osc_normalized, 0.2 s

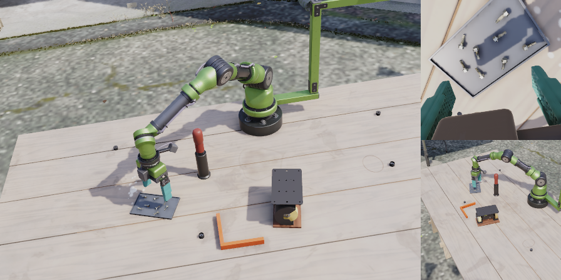R 343 -411 64, 0 0 -100, -77 -63 0, 94. Camera 1516 -245 1210, -77 2 -64, 11 99 -11

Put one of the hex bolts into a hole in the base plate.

[-0.005, 0.012, 0.006, 0.005, 0.008, 0.042, -1.00]
